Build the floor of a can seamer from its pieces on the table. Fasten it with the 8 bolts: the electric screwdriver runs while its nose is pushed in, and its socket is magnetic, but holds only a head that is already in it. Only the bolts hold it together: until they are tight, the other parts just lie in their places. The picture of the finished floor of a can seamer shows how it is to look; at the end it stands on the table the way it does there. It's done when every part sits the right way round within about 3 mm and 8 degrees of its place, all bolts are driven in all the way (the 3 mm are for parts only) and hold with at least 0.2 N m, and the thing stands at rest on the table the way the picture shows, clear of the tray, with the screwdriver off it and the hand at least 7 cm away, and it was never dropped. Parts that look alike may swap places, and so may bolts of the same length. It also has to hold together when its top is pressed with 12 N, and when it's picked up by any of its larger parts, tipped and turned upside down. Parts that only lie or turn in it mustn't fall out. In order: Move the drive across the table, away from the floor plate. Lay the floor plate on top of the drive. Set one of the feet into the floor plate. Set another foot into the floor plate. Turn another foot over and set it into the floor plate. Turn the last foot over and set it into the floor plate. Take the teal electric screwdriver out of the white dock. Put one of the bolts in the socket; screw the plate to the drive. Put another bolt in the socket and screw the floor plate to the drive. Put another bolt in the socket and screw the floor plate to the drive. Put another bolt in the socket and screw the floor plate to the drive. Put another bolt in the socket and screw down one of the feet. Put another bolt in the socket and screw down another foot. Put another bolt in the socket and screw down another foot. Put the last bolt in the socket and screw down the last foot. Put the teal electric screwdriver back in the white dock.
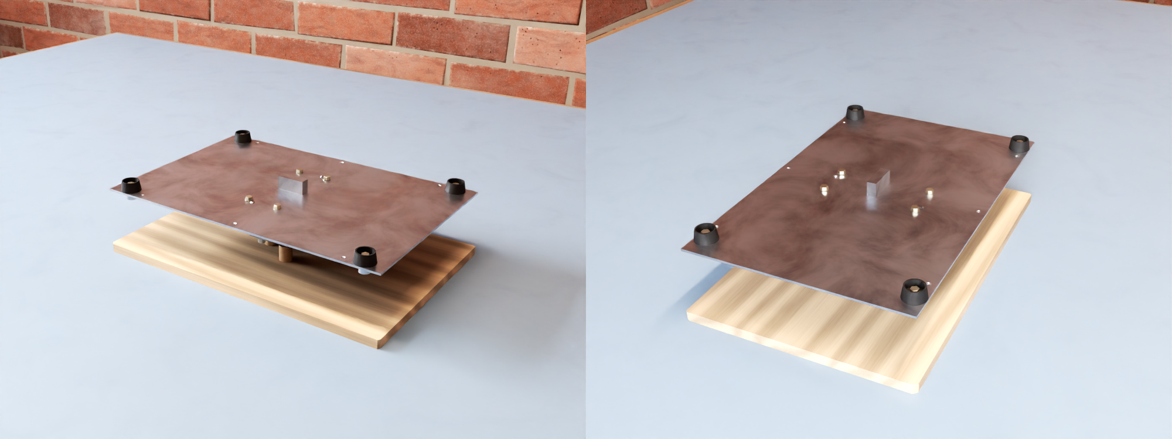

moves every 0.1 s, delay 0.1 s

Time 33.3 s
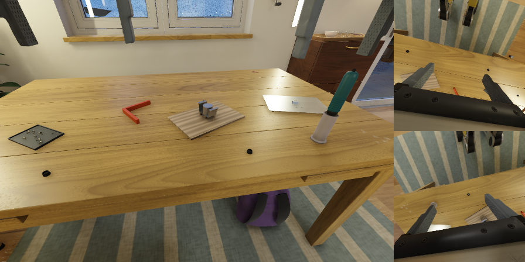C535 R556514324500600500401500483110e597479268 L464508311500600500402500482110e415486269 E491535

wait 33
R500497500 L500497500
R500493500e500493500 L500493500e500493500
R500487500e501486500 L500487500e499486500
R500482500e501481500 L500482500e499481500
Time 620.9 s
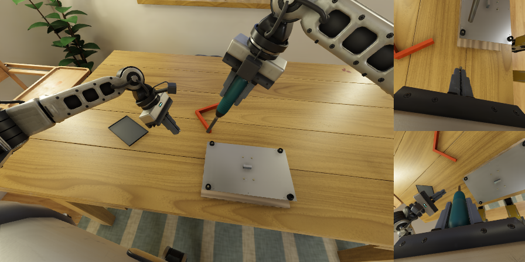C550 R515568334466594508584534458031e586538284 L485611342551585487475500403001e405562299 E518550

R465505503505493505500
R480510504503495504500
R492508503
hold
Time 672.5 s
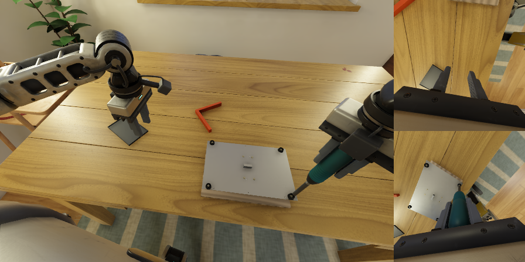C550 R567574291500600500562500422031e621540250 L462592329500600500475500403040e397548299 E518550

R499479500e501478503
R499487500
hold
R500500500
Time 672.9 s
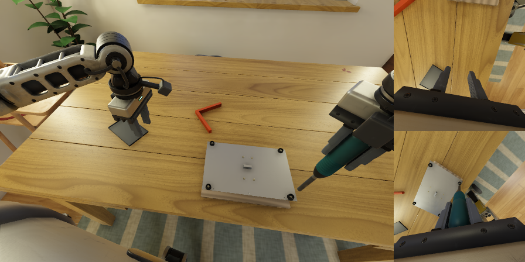C550 R566569291500600500562500422031e622535250 L462593329500600500475500403040e397548299 E518550

hold
hold
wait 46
E499500
E487497
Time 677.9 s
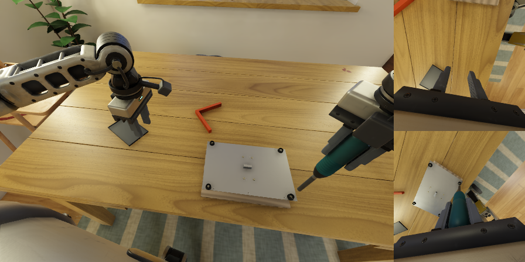C550 R566568292500600500562500422031e622535251 L462593329500600500475500403040e397548299 E518550

E463490
E432482
E400473
E374466
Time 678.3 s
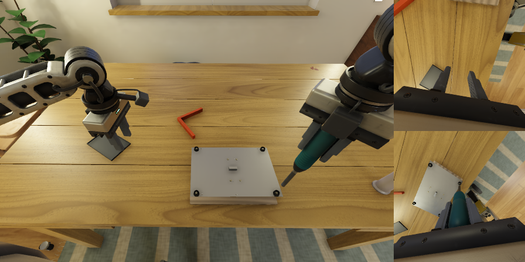C546 R550570304500600500579500439031e614536277 L440594316500600500499500400040e384550271 E504546

E355461
E347459
E349460
E361463
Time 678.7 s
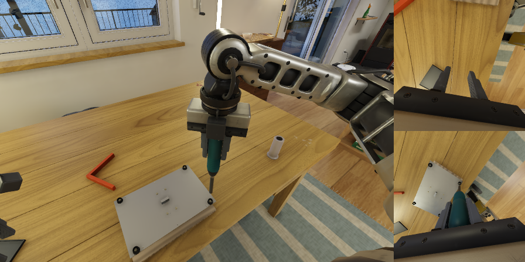C536 R496573316500600500600500498031e563540333 L401597260500600500559500419040e383553191 E467537

E382469
E412477
E447486
hold
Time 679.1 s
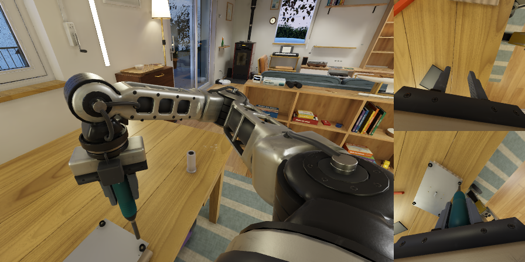C530 R459576305500600500592500540031e513542348 L396600214500600500587500451040e409556143 E443530

hold
hold
hold
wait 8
R500492501e500490501
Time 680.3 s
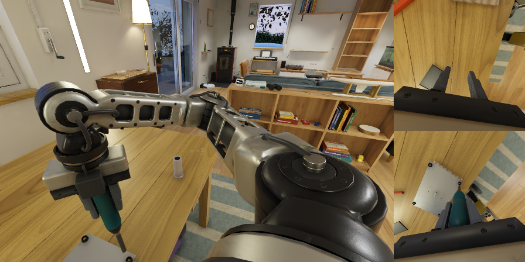C529 R457576303500600500590500543031e510543348 L397600211500600500589500454040e412556140 E441529

R501484503e502481502 Le499502501
R504483516e515479503
R507489532e528484505 Le501496500
R510497544
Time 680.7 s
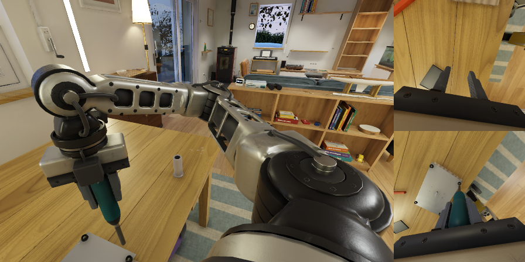C529 R458571308500600500590500543031e516536350 L397601211500600500589500454040e412556141 E441529

R510499548
R510499549 L499499500
R511501547501500500500
R511501546
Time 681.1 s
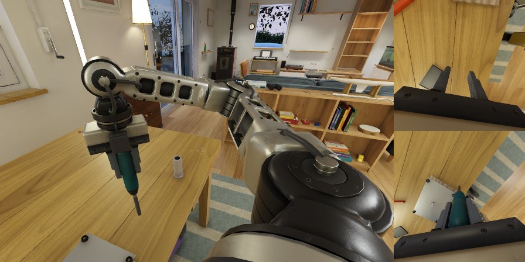C529 R462570326500600499590500543031e527536351 L397600211500600500589500454040e412556140 E441529

R511500547
R511500547
R511501547
R510500547
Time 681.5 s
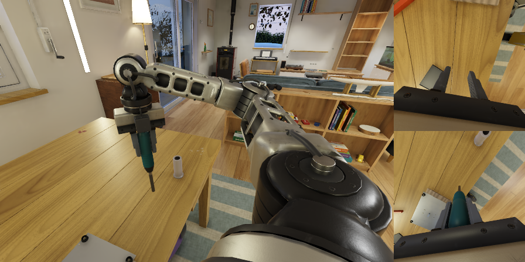C529 R467571349500600500590500543031e537536350 L397600210500600500589500454040e412556140 E441529

R510499547
R511500548
R511503549
R511503548e495496501
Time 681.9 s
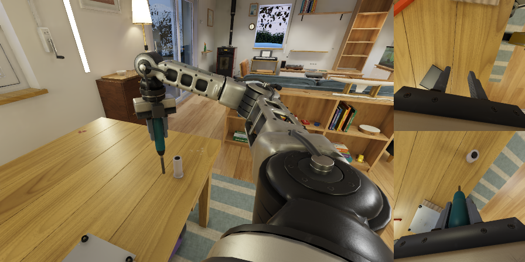C529 R472572370500600499590500543031e538537350 L397600210500600500589500454040e412556140 E441529

R511502547
R511501545
R511502542
R508504530
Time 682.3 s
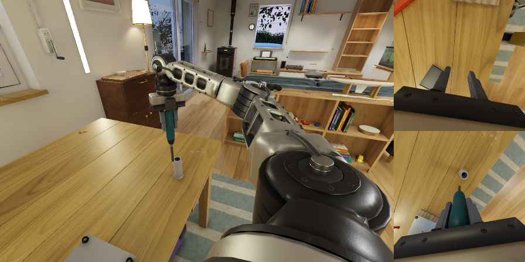C529 R477574390500600499590500543031e533536351 L397601210500600500589500454040e412556140 E441529

R505508516
R502507506
hold
R499499500
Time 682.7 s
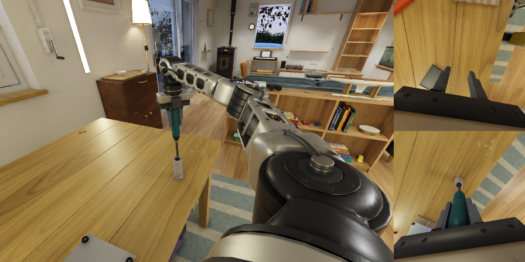C529 R479577397500600500590500543031e532537351 L397601210500600500589500454040e412556140 E441529

hold
hold
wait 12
R499501500
R498505500
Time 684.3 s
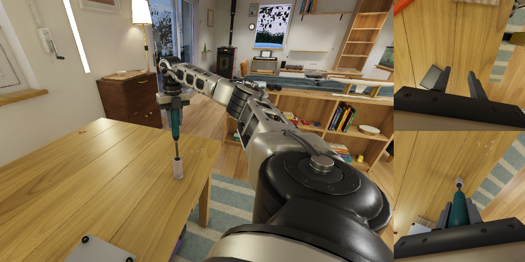C529 R479577397500600500590500543031e532537351 L397601210500600500589500454040e412556140 E441529

R498511500
R500517500
R501522499
R500526500
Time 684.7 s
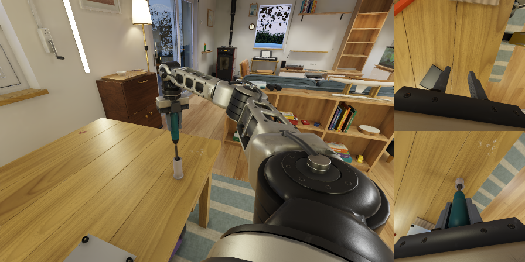C529 R478584397500600500590500543031e532539351 L397601210500600500589500454040e412556140 E441529

R500527500
R500527500
R500524500
R500521499
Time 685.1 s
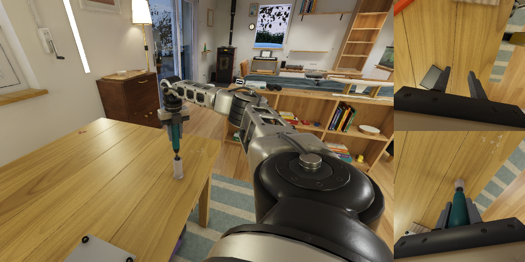C529 R478594397500600500590500543031e533542350 L397601210500600500589500454040e412556140 E441529

R500517499
R500513500
R500509500
R500505500
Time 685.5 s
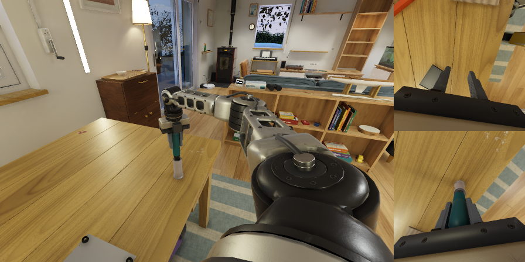C529 R478603397500600500590500543031e533545350 L397601210500600500589500454040e412556140 E441529

R500503500
hold
hold
hold
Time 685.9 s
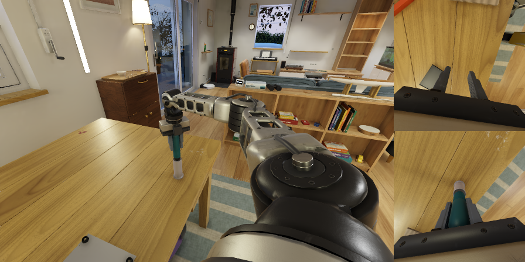C529 R479604397501600499590500543031e532545350 L397601211500600500589500454040e412556140 E441529

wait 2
Re499508499
hold
R499501500501500500524
hold
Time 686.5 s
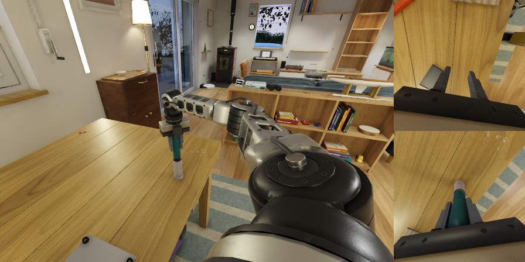C529 R478605397501600499590499543031e532548350 L397602210499600500589500454040e412557140 E441529

hold
R499500501500500501500
hold
hold
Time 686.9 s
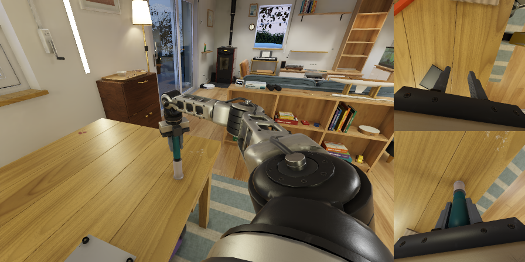C529 R478605397501600500590499543042e532548350 L397602211500600500589500454040e412557140 E441529

hold
hold
hold
hold
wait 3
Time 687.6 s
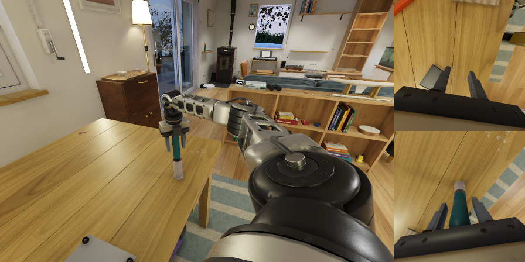C529 R478605397501600500590500543055e532548350 L397602211500600500589500454040e412557140 E441529

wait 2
R500499500
R500492499
R500482499
R500470499
R499460499
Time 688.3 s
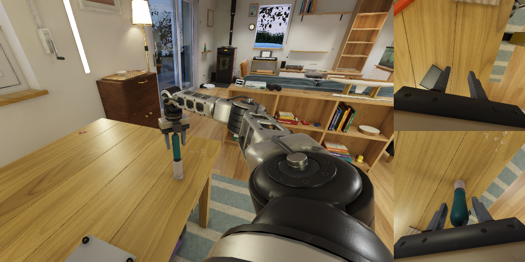C529 R478598397500600500590500543055e533546350 L397602210500600500589500454040e412557140 E441529

R499456500
R500457501
R500465501
R500476499
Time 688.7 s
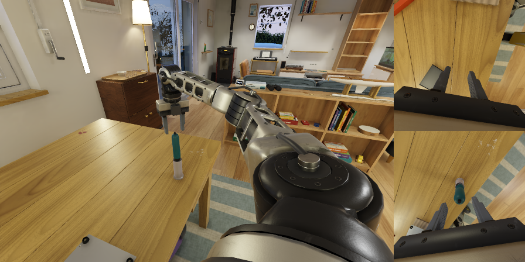C529 R478580397500600500590500543055e531541351 L397602211500600500589500454040e412557140 E441529

R500488499
hold
hold
hold
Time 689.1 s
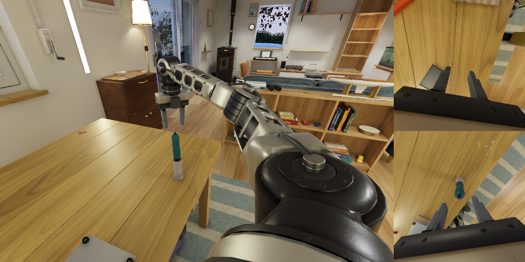C529 R478577397500600500590500543055e530540351 L397602211500600500589500454040e412557140 E441529

hold
hold
hold
hold
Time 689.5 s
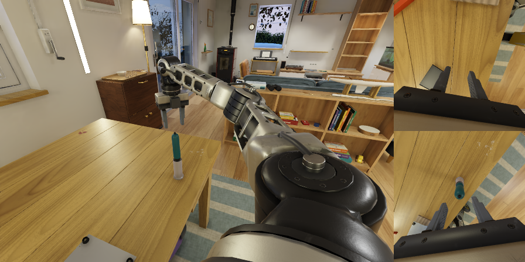C529 R478577397500600500590500543055e530540351 L397602211500600500589500454040e412557140 E441529

hold
hold
hold
hold
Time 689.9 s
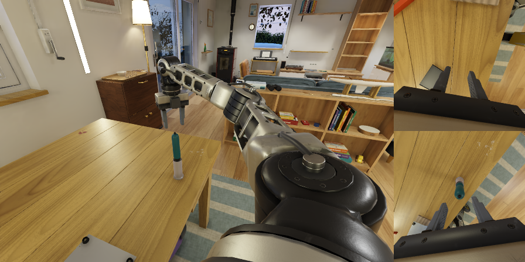C529 R478577397500600500590500543055e530540351 L397602211500600500589500454040e412557140 E441529

done
